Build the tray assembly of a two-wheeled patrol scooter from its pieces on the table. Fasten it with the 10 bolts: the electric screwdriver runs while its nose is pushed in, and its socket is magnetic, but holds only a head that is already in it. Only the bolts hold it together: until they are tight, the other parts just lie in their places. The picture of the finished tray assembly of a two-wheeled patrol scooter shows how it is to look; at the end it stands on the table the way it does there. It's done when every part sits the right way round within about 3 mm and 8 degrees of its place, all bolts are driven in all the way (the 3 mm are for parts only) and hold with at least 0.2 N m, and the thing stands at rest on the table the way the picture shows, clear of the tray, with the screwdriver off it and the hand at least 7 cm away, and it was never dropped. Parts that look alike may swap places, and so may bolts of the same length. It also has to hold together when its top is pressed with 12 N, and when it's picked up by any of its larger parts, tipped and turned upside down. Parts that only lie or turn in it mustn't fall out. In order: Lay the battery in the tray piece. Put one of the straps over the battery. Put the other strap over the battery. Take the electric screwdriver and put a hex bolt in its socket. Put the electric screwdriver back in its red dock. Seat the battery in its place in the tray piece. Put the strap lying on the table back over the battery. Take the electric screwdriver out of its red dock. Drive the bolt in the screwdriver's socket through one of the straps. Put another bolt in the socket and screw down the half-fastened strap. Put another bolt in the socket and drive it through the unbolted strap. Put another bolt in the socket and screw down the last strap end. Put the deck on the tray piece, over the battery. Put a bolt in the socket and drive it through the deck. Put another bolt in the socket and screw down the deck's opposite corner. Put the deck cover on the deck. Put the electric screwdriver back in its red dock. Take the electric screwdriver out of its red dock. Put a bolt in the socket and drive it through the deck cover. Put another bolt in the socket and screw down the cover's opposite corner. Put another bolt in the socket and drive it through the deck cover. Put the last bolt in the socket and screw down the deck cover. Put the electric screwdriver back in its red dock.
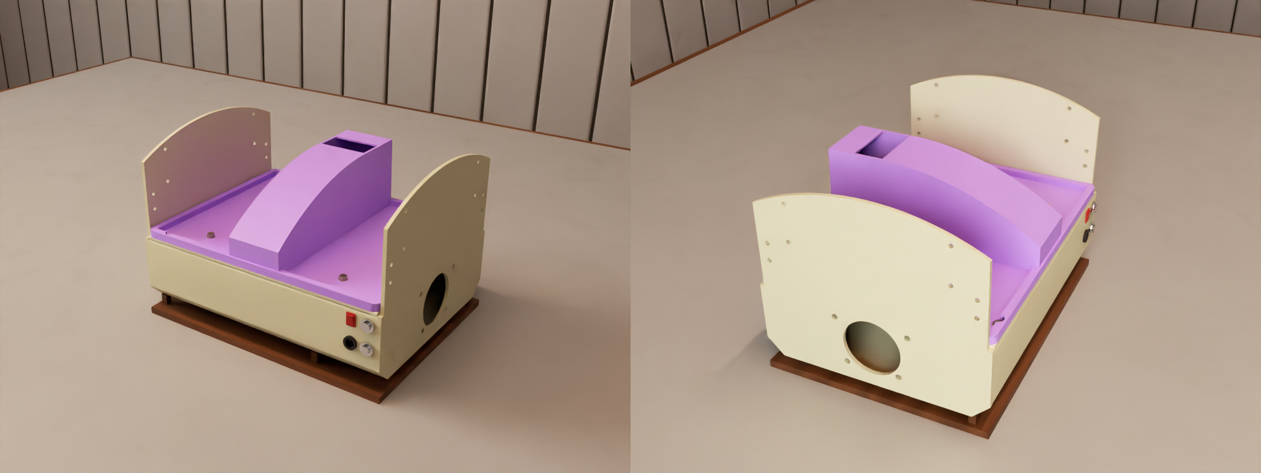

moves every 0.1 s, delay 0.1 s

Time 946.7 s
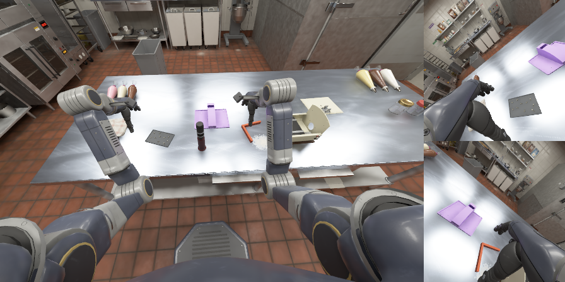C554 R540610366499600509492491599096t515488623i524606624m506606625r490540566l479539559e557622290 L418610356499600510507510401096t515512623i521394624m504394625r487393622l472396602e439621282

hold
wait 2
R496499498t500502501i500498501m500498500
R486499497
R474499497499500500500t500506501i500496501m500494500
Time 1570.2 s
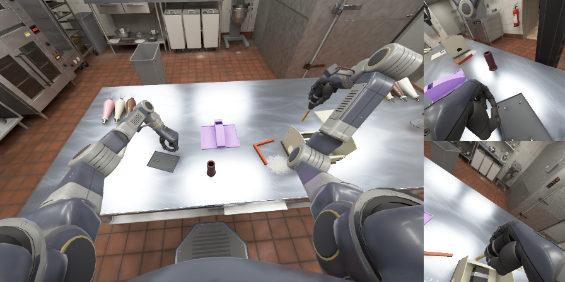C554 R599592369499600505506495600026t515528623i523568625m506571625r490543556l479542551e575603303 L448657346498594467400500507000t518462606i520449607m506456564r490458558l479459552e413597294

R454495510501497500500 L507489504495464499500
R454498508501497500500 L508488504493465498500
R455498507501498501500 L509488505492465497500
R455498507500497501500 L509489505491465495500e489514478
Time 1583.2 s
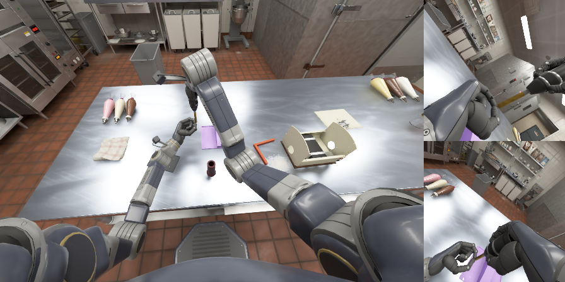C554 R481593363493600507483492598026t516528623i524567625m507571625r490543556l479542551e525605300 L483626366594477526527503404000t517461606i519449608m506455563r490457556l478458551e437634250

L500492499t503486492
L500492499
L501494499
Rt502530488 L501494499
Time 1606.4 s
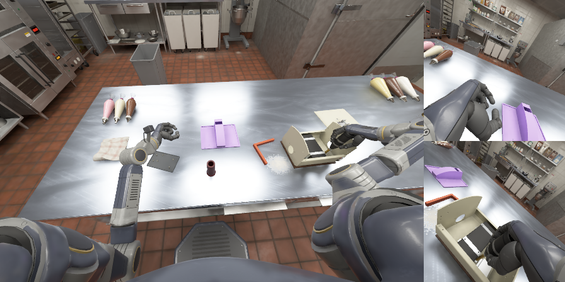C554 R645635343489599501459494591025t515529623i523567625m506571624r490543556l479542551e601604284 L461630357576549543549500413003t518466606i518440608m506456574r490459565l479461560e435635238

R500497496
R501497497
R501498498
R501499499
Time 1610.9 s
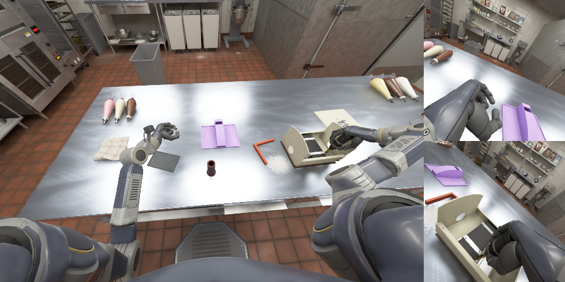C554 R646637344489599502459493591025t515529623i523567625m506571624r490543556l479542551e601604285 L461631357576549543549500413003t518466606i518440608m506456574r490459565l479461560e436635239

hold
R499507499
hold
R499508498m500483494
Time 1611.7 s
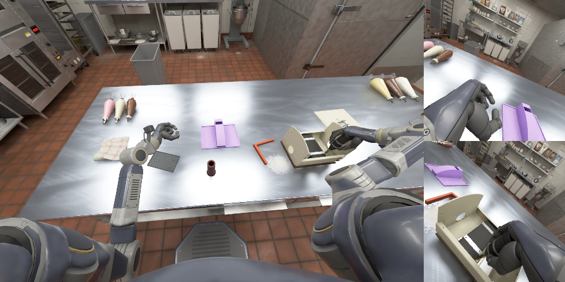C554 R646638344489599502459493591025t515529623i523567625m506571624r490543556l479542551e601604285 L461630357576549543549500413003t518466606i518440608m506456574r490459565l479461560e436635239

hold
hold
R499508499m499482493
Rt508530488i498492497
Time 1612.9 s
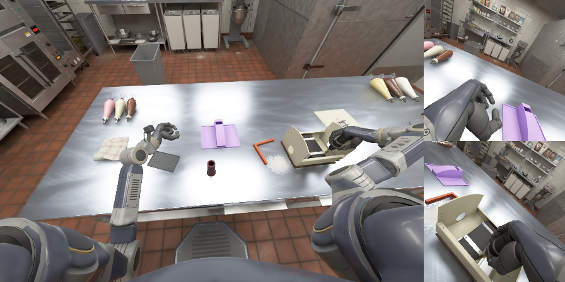C554 R646638344489599502459493591025t514529623i524567625m507572624r490543556l479541551e601604285 L461630357576549543549500413003t518466606i518440608m506456574r490459565l479461560e436635239

hold
Rt505529488
hold
hold
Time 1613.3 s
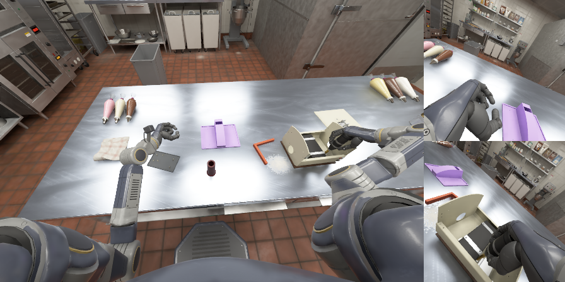C554 R646638344489599502459493591025t514529623i524567625m507571624r490543556l479541551e601604284 L461630357576549543549500413003t518466606i518440608m506456574r490459565l479461560e436635239

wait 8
Rt504527490
R499508499t502514496i499495499m500491498
Rt500499500i500501500m500500501
R499508498t500499500i500502500m500502500
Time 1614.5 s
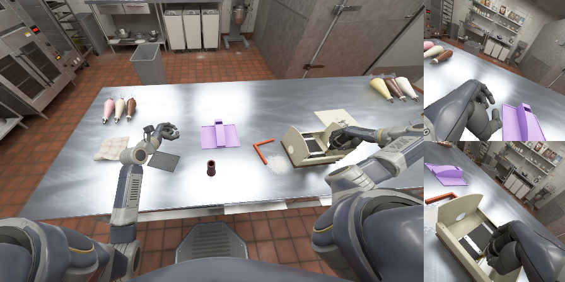C554 R646638344489599502459493591026t515528623i524568625m507572625r490543556l479541551e601604285 L461630357576549543549500413003t518466606i518440608m506456574r490459565l479461560e436635239

Rt500498500i500503500m500503500
Rt500498500i500503500
Rm500502500
Rm500500499
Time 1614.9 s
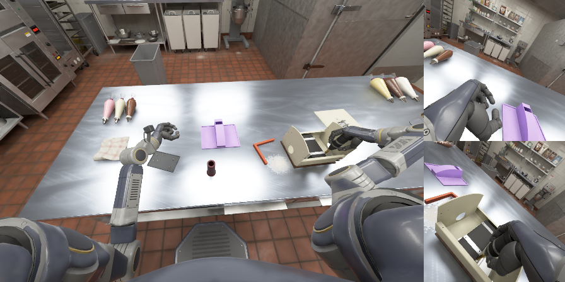C554 R646638344489599503459493591033t514525623i524571625m507575625r490543555l479541551e601604284 L461630357576549543549500413003t518466606i518440608m506456574r490459565l479461560e436635239

Rt500499500m500497500
Rm500496500
hold
Ri499500500
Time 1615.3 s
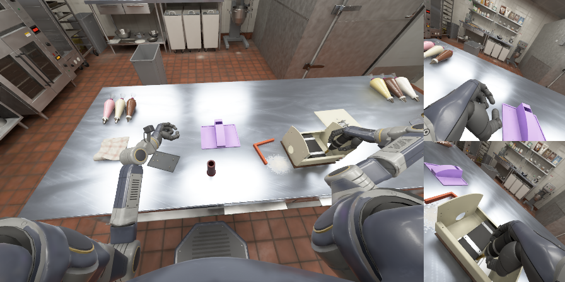C554 R646638344489599503459493591033t514525623i524572625m507574625r490543555l479541551e601604284 L461630357576549543549500413003t518466606i518440608m506456574r490459565l479461560e436635239

hold
Rm500497500
Rm500497499
Rm500496499
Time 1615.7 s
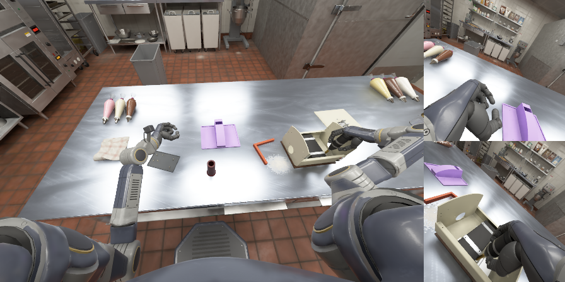C554 R646638344489599503459493591033t514525623i523572625m507573625r490543555l479541551e601604284 L461630357576549543549500413003t518466606i518440608m506456574r490459565l479461560e436635239

hold
Ri501500500
hold
Rm499496499
hold
Rm499495499
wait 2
R500507498500500499500
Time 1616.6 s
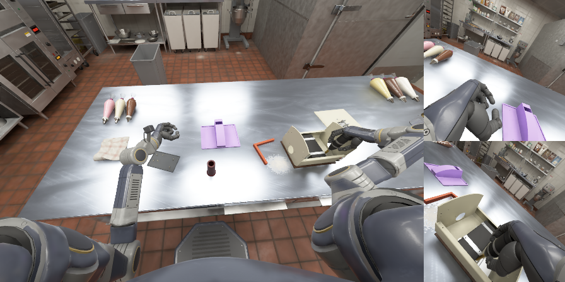C554 R646638344489599503459493591033t514525623i524572625m506573625r490543555l479541551e601604284 L461630357576549543549500413003t518466606i518440608m506456574r490459565l479461560e436635239

R501507499502500497500
R501507499501500497500m501495499
R500507499t500498501i500501500m501497499r500498505l500498504
Rt501507499i499496499m500496499r500497510l500498508
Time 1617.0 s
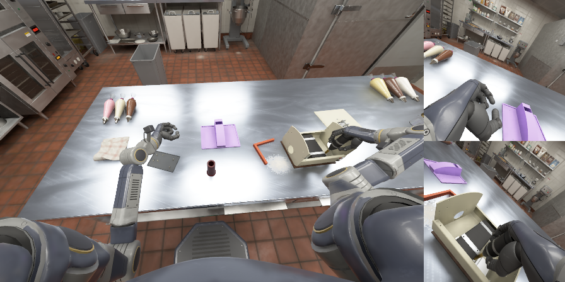C554 R647638344493600506459491591033t514524624i524572625m507571625r490542557l479541552e600606284 L461630357576549543549500413003t518466606i518440608m506456574r490459565l479461560e436635239

Rt502520495i499490498m499490497r500498506l500499505
Rt504531489i498484496m499485494r500501500l500501500
Rm499485494r500500497l501501498
Rt503530489i498485496m499484494r500500497l501501498
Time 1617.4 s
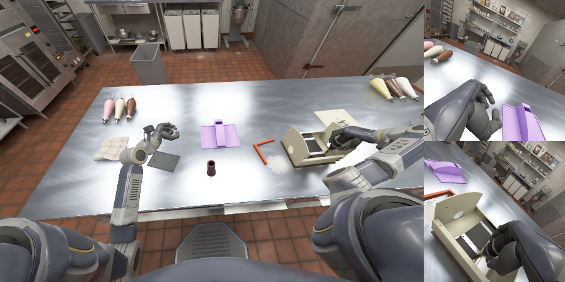C554 R647638344493600506459491591028t515527623i524569625m506570624r490541561l478540556e600606284 L461630357576549543549500413003t518466606i518440608m506456574r490459565l479461560e436635239

Rr500500497l500501498
Rl500500498
Rr500501497l500500498
Rl500501498
Rl500501498
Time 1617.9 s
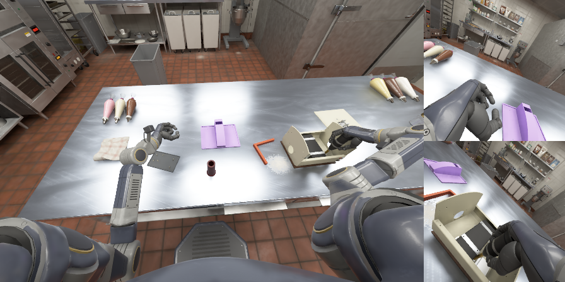C554 R647638344493600506459492591028t515527624i524569625m505570624r490542557l478542552e600606284 L461630357576549543549500413003t518466606i518440608m506456574r490459565l479461560e436635239

Rr499501499
R499505498
R499502498
R499497498i498485496r500501499
R500492499t503530489
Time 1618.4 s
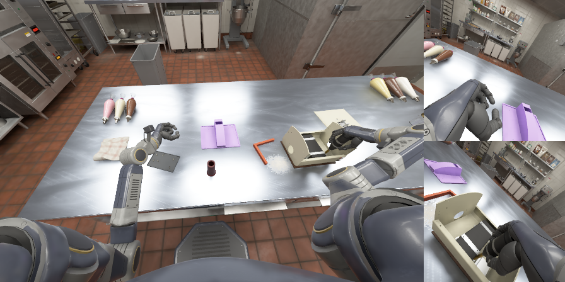C554 R646637344492600505458492591028t514527624i524569625m505570625r490543556l478542551e600605284 L461630357576549543549500413003t518466606i518440608m506456574r490459565l479461560e436635239

R500489499
R500485498
R499488498m501484494
R499494498
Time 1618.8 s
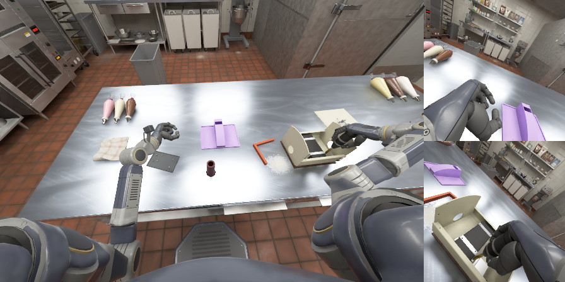C554 R647633344492600505458492591028t514527624i524569625m506570625r490543556l478542551e600604284 L461630357576549543549500413003t518466606i518440608m506456574r490459565l479461560e435635239

hold
hold
hold
hold
hold
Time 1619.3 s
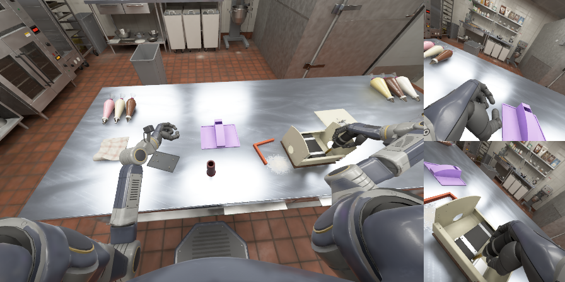C554 R647633344492600505458492591028t514527624i524569625m507570625r490543556l478542551e601604284 L461630357576549543549500413003t518466606i518440608m506456574r490459565l479461560e435635239

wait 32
Rt504530489
hold
hold
hold
hold
hold
hold
hold
hold
hold
hold
hold
hold
hold
hold
hold
hold
hold
hold
hold
hold
hold
hold
hold
hold
Rt505530489
hold
hold
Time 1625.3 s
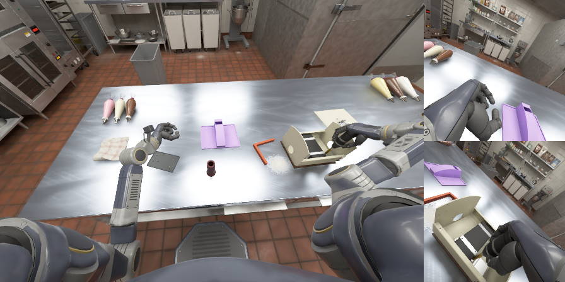C554 R647633344492600505458492591028t515527624i524569625m507570625r490543556l478542551e600604284 L461630357576549543549500413003t518466606i518440608m506456574r490459565l479461560e436635239

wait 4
Rt503530489
hold
hold
hold
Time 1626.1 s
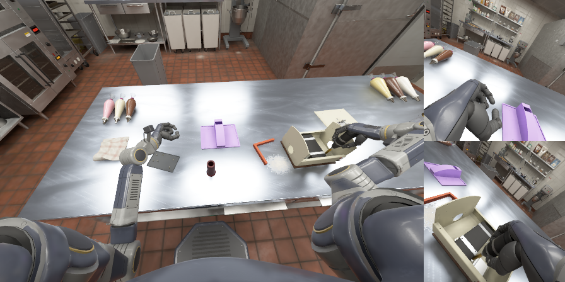C554 R647633344492600505458492591028t515527624i524569625m507570625r490543556l478542551e600604284 L461630357576549543549500413003t518466606i518440608m506456574r490459565l479461560e436635239

hold
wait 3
R499496500 L498499499499500501500
R498487503 L495498499496502506500
R497476507501500500500 L491497500493506513500
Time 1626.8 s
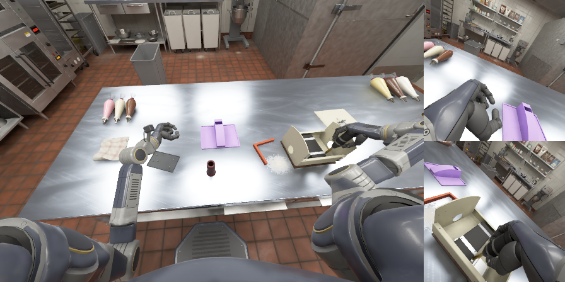C554 R646631345492600505458492591028t515527624i524569625m507570625r490543556l478542551e601603285 L460630357574554540548500412003t518466606i518440608m506456574r490459565l479461560e432635240

R495464512 L486495502491510521500e449482533
R495457515501501500500 L481494502489513527500
R495454517 L480494502488514530500
R494454517501501500500 L482494502490514531500
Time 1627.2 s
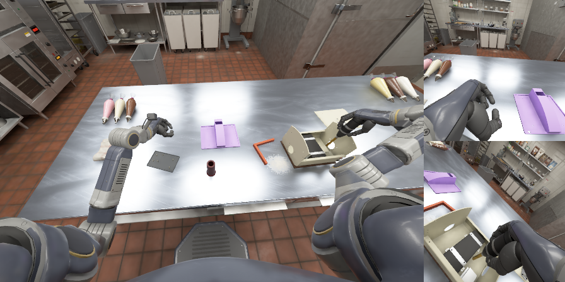C554 R645614351492600506459491591028t515527624i524569625m507570625r490543556l478542551e603595290 L452630357552583517531500405003t518466606i518440608m506456574r490459565l479461560e411624256

R495454515 L483494501492514532500
R496454513501501501500 L483494501493513532500e477464534
R493454512502502501500 L485495501496511527500
R488455511504503501500 L488497500498509520500
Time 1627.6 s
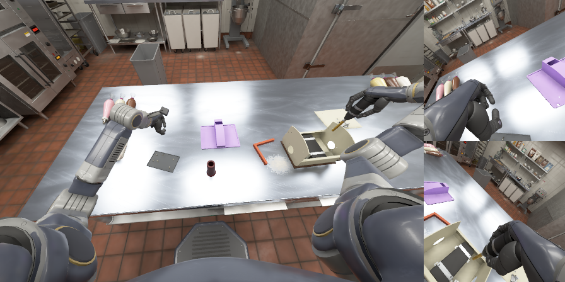C554 R643595358491599508461489592028t515527624i524569625m507570625r490543556l478542551e605583295 L443628357510599501512500401003t518466606i518440608m506456574r490459565l479461560e401610270

R479461506507507501500 L492499499499505511500
R470468500510511502500
R464480493512513503500
R462489487513514502500
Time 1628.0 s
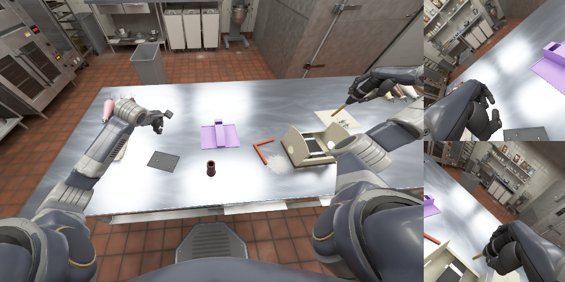C554 R631581360491597523476475594028t515527624i524569625m507570625r490543556l478542551e597590298 L441628357500600500507500400003t518466606i518440608m506456574r490459565l479461560e400607272

R459495484514515501500
R456497483515516501500t503530488
R453497482515516501500
R451497480515516499500
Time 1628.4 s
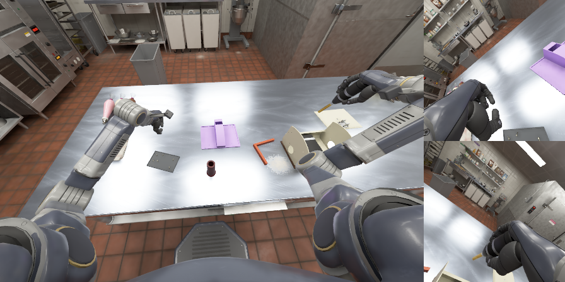C554 R612580354498589546499454589027t514527624i524569625m507570625r490543556l478542551e579611295 L441628357501600500507500400003t518466606i518440608m506456574r490459565l479461560e400607272

R456498481514515498500
R465498484511512498500
R478498489507507499500
R491498495
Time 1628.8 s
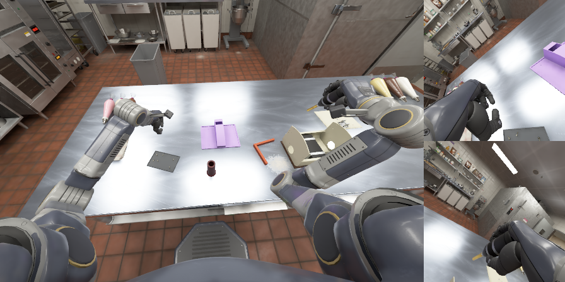C554 R598579348510580560513439578027t514527624i524569625m507570625r490543556l478542551e564624285 L442628358501600500507500400003t518466606i518440608m506456574r490459565l479461560e400607272

hold
hold
hold
hold
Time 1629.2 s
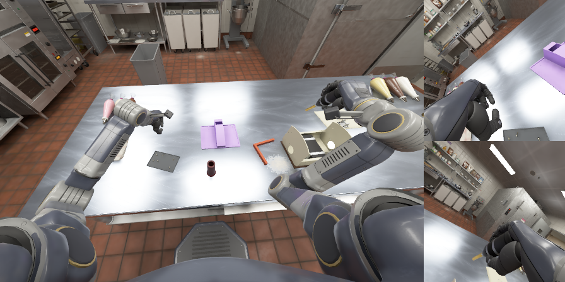C554 R597579348510580560513439578027t514527624i524569625m507570625r490543556l478542551e564624285 L441628358501600500507500400003t518466606i518440608m506456574r490459565l479461560e400607272

hold
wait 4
B500497498
B501487491
B503474482
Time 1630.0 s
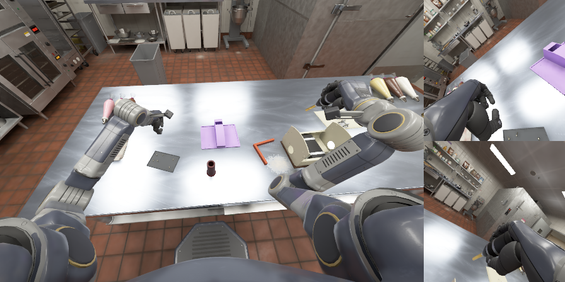C554 R597579348510580560513439578027t514527624i524569625m507570625r490543556l478542551e567624285 L442629358501600500507500400003t518466606i518440608m506456574r490459565l479461560e403607273

B504461473
B504451466
B504444462
B504442460
